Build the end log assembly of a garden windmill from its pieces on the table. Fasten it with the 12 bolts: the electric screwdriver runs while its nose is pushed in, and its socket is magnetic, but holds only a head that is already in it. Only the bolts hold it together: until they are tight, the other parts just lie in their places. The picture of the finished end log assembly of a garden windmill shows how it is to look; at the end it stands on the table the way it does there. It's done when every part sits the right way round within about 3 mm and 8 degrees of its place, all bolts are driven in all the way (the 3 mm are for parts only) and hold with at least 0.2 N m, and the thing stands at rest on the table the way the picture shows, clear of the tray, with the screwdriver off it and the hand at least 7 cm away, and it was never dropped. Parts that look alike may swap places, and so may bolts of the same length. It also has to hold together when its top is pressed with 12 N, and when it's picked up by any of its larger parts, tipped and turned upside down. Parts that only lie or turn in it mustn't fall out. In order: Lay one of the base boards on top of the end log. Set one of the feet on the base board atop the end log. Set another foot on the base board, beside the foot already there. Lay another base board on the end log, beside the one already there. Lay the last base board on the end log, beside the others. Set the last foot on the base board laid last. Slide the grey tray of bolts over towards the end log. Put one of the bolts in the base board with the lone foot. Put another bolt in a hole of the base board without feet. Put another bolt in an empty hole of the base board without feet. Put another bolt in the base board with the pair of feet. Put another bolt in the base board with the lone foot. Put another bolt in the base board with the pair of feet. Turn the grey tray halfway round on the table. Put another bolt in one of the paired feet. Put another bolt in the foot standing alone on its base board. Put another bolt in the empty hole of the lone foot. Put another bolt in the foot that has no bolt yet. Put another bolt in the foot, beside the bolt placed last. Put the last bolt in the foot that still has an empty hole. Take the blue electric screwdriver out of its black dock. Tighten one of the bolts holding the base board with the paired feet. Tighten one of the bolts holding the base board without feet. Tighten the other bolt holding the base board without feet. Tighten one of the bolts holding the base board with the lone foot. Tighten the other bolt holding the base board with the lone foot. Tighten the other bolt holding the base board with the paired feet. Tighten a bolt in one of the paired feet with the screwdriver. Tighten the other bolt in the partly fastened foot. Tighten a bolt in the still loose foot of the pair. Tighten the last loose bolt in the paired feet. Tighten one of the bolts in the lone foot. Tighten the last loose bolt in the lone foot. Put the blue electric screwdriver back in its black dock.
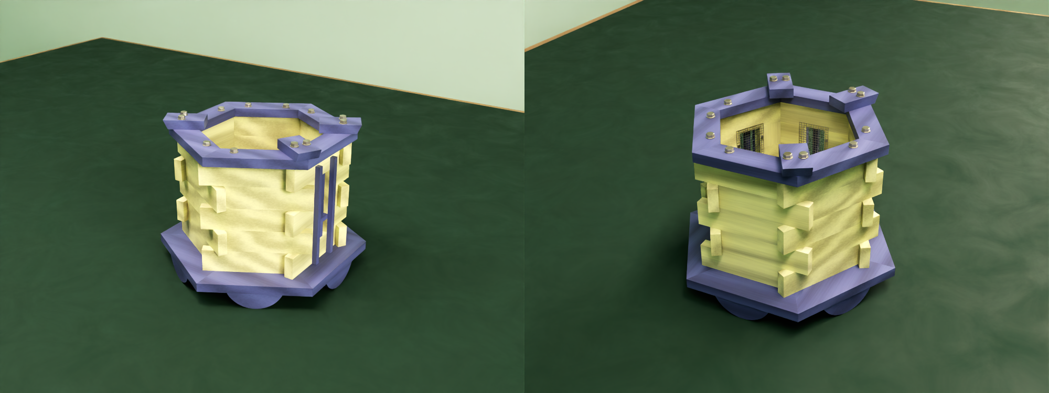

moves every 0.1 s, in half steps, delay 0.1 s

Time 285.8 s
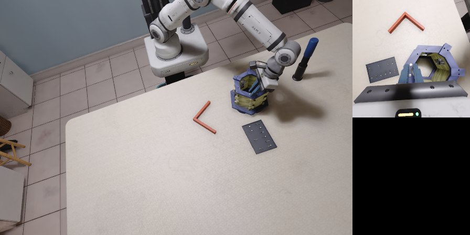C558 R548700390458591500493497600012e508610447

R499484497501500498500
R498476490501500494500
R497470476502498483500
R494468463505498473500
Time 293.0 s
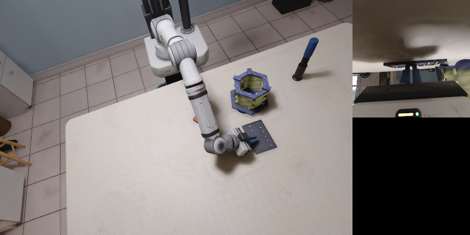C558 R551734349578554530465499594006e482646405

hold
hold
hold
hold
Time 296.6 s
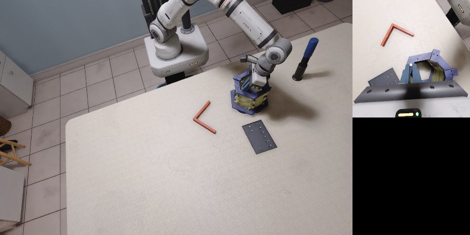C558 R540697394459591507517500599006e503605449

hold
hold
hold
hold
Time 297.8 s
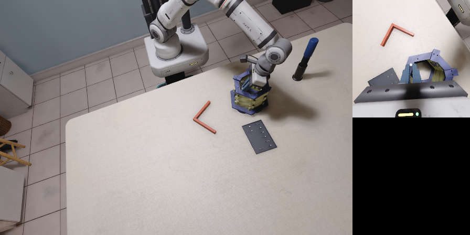C558 R540697394459591508517499599006e503605448

R500508500
R500506500
R500504500
hold
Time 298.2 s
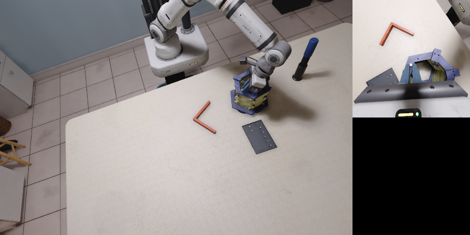C558 R540699394459591508517499599006e503606448

R502502501
hold
hold
R500502500
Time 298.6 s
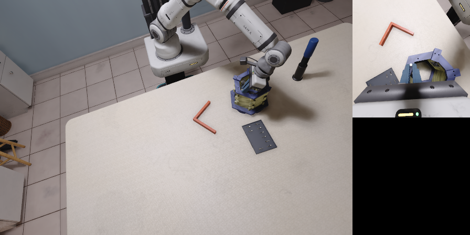C558 R540699394459591508517499599006e503606448

R500502500
R500502500
hold
R500500500
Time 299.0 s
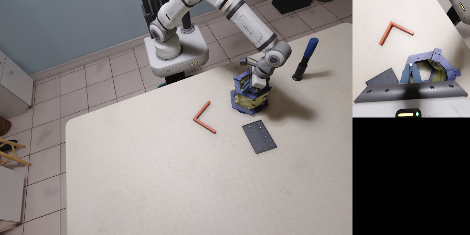C558 R540700394459591508517499599006e503606448

hold
hold
hold
hold
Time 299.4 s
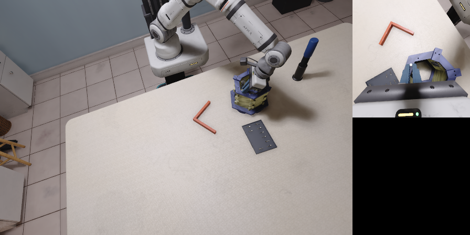C558 R540700394459591508517499599006e503606447

hold
R500502500
hold
R499502502
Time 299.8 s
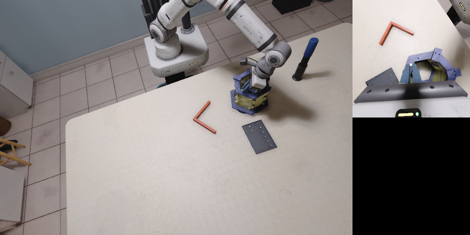C558 R540700394459591508517499599006e503606447

R499502502500500500514
R500500500500500500506
hold
hold
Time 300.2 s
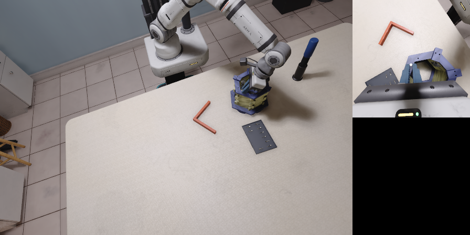C558 R540700394459591508517499599012e504606447

hold
hold
hold
hold
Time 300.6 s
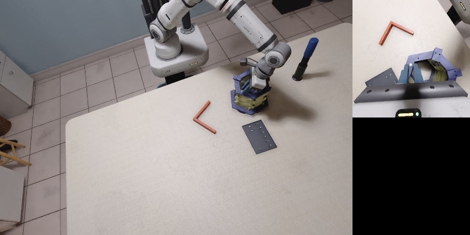C558 R540700394459591508517499599012e504606447

hold
hold
hold
hold
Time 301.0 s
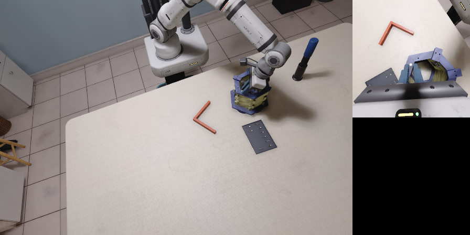C558 R540700394459591508517499599012e504606447

hold
hold
hold
hold
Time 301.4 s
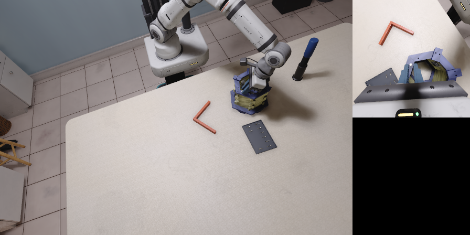C558 R540700394459591508517499599012e504606447

hold
hold
hold
hold
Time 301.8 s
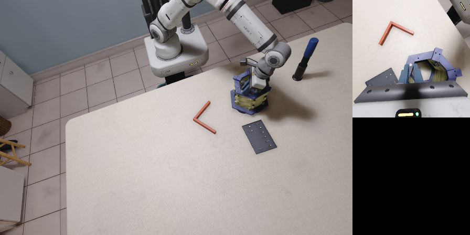C558 R540700394459591508517499599012e504606447

hold
hold
hold
hold
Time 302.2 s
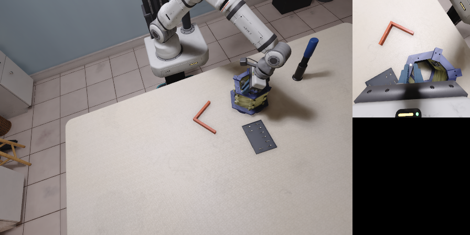C558 R540700394459591508517499599012e504606447

hold
hold
hold
hold
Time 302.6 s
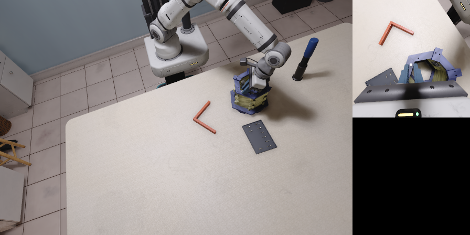C558 R540700394459591508517499599012e504606447

hold
hold
hold
R500498500
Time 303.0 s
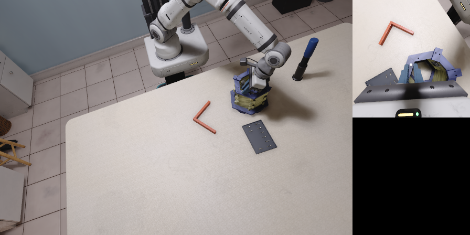C558 R540700394459591508517499599012e504606447

R500494500
R500486496501500498500
R500478491501500494500
R506470476501498485500
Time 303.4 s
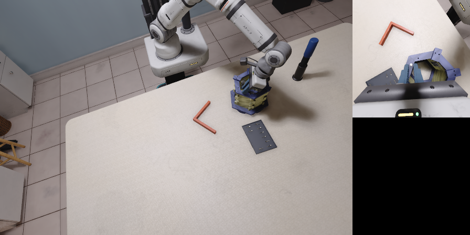C558 R540698394460591509517498599012e502605447

R511466461499494475500
R518478444501492462500
R523496433502490452500
R525518425500488444500
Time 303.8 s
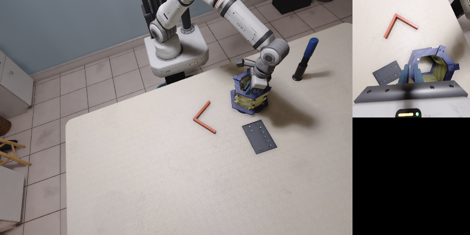C558 R543693384480598508511494599012e496603444

R527536426500488439500
R527554431501488437500
R526568432501488437500
R524574436501488437500
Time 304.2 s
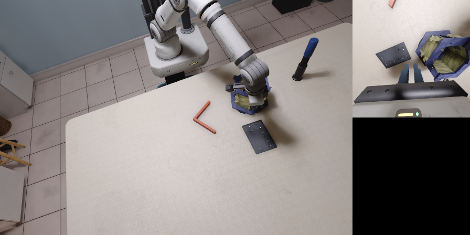C558 R549703369523597509499491600012e490608434

R523576438501488437500
R521574437501488437500
R520570439500490439500
R516560447501490446500
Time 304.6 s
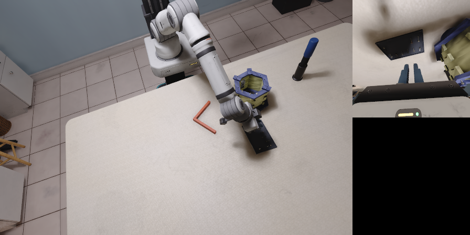C558 R554719355562577514486494599012e486624417

R513552457501492455500
R511536470500494466500
R507522481500496478500
R504510493499498488500
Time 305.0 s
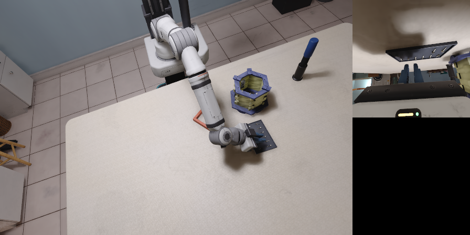C558 R557729346580557518479499598012e484641407

hold
hold
hold
hold
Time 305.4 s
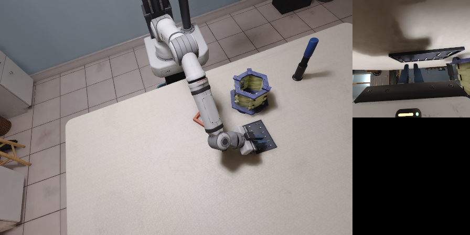C558 R557729346582554518478500598012e484642407

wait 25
R502500501
R508502502
R514508503500498500500
R520512506
R520514506500498500500
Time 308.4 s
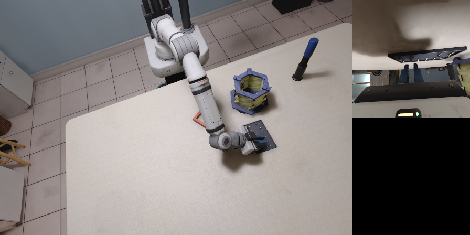C558 R559731346582554519478500597012e485643407

R518512505500498500500
R511510501
R504506500
R502504501
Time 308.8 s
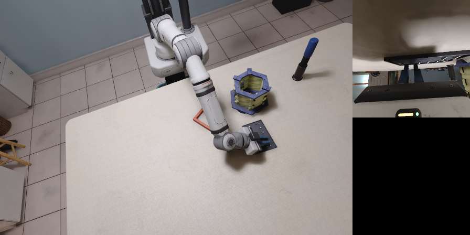C558 R563733347582554520476499597012e487646406

R500502500500500500488
hold
hold
hold
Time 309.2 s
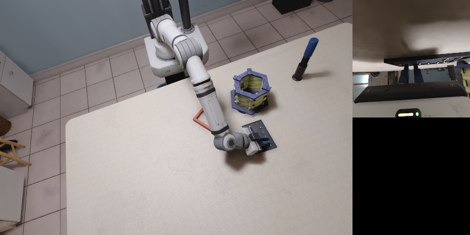C558 R563733347582554520476499597008e487646406

hold
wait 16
R499498502
R499492502499500502500
R498480508499500506500
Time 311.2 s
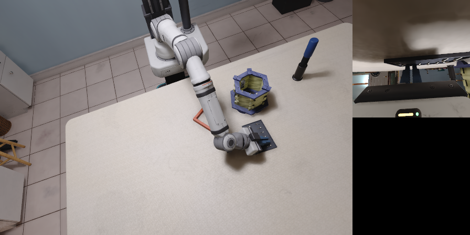C558 R563733347582554520477499597006e487645407

R493466519497500514500
R489450530494500524500
R483438541492498532500
R479428550491498540500
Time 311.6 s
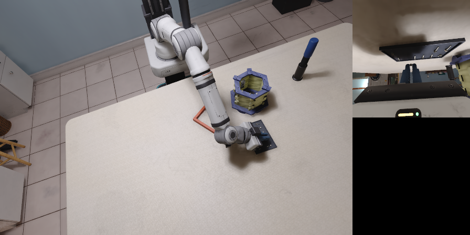C558 R561725351574565518477499597006e487630414

R472424558490500546500
R470420563488500550500
R470420563487498552500
R471418561489498553500
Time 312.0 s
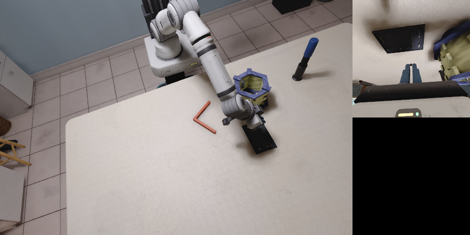C558 R555708364548587512477500597006e488609432

R470416563489500553500
R470422563489500553500
R467430564487500552500
R466454566489500553500
